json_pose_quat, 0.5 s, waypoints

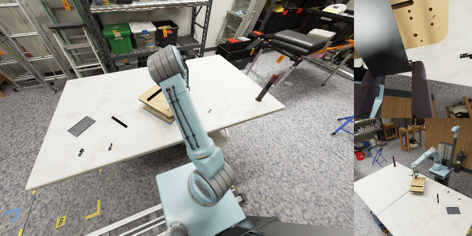R 554 -90 135, -18 -12 -98, 55 -83 0, 38. Base. Camera 12 159 676, 59 -21 -78, -34 -94 0
{"arm": {"position": [0.554, -0.090, 0.135], "rotation": [0.031, 0.952, 0.287, -0.104], "gripper": 0.038}, "base": [0.000, 0.000, 0.000]}

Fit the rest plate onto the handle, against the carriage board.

{"arm": {"position": [0.552, -0.089, 0.126], "rotation": [0.031, 0.952, 0.288, -0.103], "gripper": 0.029}}
